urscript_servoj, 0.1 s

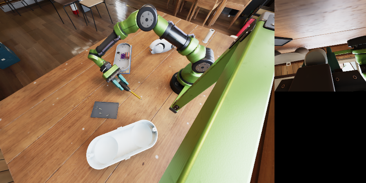R joints -23 58 18 72 -28 123 -11, 265 284 67, -83 -4 -56, 5 -100 0, 34. Camera 21 451 527, 30 -36 -88, -77 -64 0
servoj([-0.4004, 1.0189, 0.3106, 1.2561, -0.4876, 2.1450, -0.1866])
rq_move(162)

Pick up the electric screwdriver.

servoj([-0.3808, 0.8754, 0.2899, 1.3441, -0.5234, 2.0447, -0.1975])
rq_move(254)
